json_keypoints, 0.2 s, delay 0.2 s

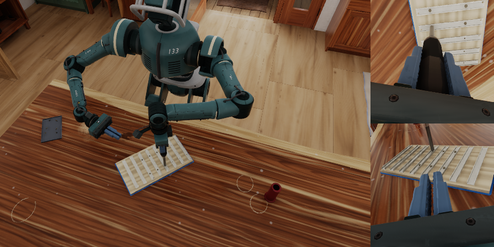R 431 -109 83, 17 97 -18, 99 -17 1, 5. L 469 130 172, 1 0 -100, -87 -50 -1, 28. Base. Camera 978 407 1072, -57 -20 -80, -32 95 -1
{"right": {"points": [410.0, -225.1, 104.3, 418.1, -106.6, 83.1, 443.0, -110.9, 83.4]}, "left": {"points": [468.0, 129.9, 292.1, 448.2, 117.5, 171.9, 490.2, 141.6, 172.2]}, "base": [0.0, 0.0, 0.000]}

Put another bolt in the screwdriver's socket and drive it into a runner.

{"right": {"points": [410.0, -225.1, 104.2, 416.9, -106.4, 83.0, 444.1, -111.1, 83.3]}, "left": {"points": [468.3, 129.8, 284.8, 459.7, 124.6, 164.8, 477.0, 134.5, 164.8]}, "base": [0.0, -0.1, 0.000]}
